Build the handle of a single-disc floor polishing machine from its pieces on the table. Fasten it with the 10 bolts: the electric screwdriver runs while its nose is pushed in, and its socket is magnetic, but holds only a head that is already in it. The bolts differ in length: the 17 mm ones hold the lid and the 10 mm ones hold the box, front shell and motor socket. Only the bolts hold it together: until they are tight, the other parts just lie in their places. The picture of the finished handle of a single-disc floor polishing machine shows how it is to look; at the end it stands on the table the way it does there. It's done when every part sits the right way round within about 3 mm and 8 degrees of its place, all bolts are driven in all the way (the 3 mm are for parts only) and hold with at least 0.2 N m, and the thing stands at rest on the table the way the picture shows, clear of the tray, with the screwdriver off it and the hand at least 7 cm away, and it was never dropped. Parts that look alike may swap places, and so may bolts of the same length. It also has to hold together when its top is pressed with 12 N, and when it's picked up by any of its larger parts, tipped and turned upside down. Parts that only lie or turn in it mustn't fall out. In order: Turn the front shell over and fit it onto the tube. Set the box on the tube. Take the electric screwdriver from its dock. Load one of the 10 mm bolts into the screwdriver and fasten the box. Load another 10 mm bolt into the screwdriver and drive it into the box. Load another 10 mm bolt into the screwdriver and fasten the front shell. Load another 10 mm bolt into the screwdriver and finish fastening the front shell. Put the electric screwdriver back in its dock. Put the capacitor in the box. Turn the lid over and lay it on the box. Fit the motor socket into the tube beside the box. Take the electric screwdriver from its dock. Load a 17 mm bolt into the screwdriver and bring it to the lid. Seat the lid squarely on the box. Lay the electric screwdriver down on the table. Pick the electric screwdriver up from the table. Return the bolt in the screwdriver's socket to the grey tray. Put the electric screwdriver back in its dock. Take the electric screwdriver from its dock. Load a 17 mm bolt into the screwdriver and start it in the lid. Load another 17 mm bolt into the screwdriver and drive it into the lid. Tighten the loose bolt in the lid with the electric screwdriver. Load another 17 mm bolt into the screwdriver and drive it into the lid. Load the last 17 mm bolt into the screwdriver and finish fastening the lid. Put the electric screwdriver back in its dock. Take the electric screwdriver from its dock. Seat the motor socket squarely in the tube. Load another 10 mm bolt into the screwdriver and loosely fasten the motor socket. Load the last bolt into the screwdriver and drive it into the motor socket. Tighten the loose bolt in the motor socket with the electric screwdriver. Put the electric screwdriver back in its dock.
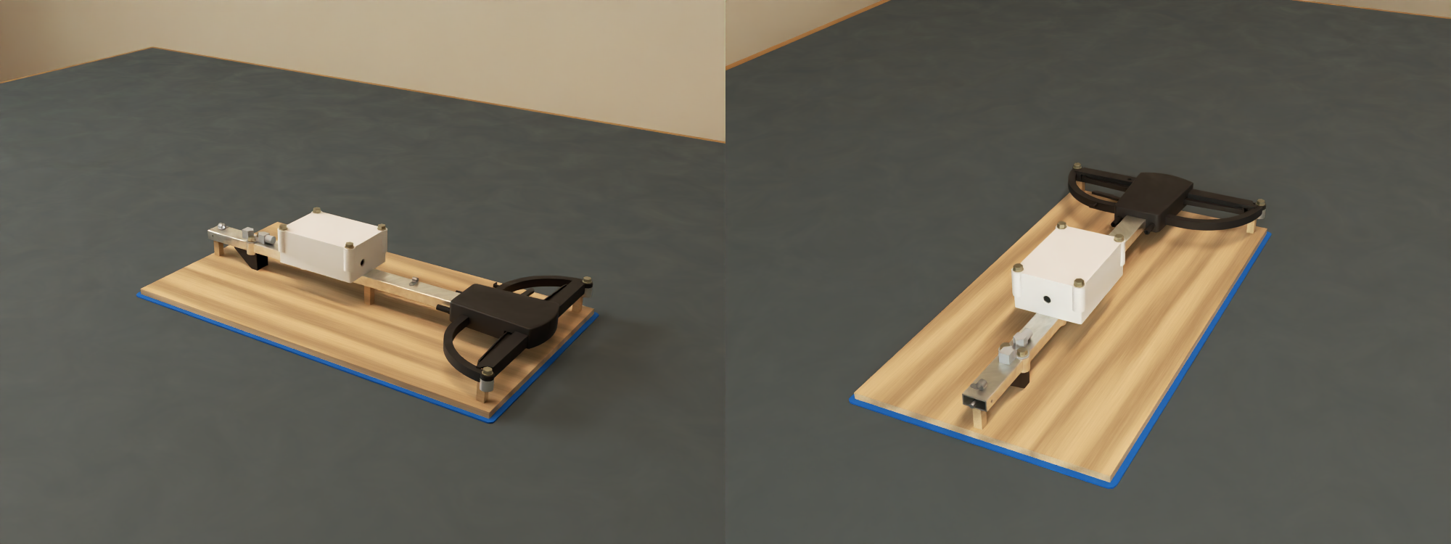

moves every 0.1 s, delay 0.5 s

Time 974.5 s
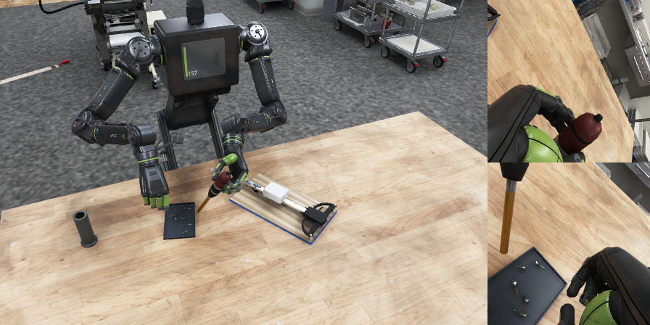C538 R439711462500600500538500407002t517535606i518559608m507543574r490540566l479539559e369682527 L482682460441509420425458550025t515472624i523432625m506431625r490457556l478458551e528696571

L484481515494501486500
L485482514495501486500
L487485511496500488500e499492492
L491488508497500492500
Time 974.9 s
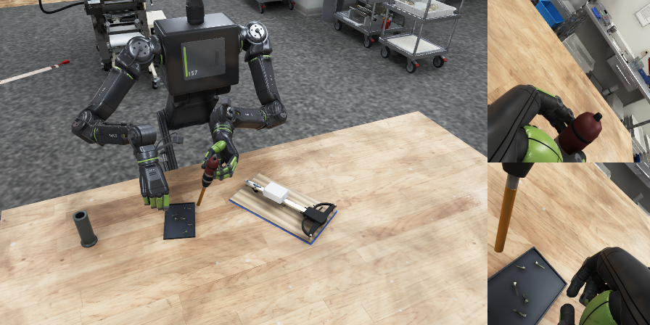C538 R439711462500600500538500407002t517535606i518559608m507543574r490540566l479539559e369682527 L475675466443515419418480553025t516472624i523432625m506432625r490457556l478458551e527694570

L496493505498500496500
hold
hold
hold
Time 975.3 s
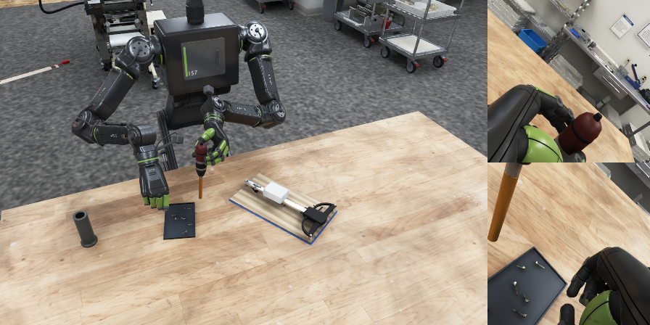C538 R439711462500600500538500407002t517535606i518559608m507543574r490540566l479539559e369682527 L469668471447521418416500555025t516472624i523432625m506432625r490457556l478458551e526692567

L501499501
hold
hold
hold
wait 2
